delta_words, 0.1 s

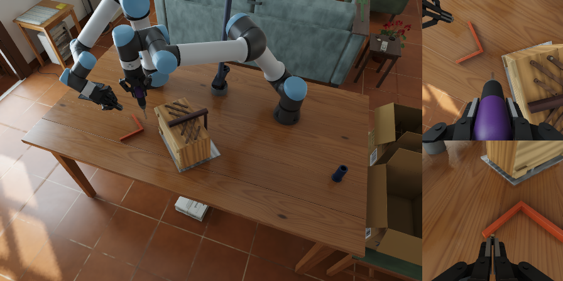R -487 1074 1034, 73 68 -7, -12 3 -99, 2. L -307 838 891, 0 100 0, 98 0 18, 35. Camera 1169, 0 80 60, 100 0 0

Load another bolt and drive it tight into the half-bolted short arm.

R right 36 up 5 near 31 tipnear 2 tipright 9 close 2 L right 1 down 6 away 2 tipaway 0 close 10
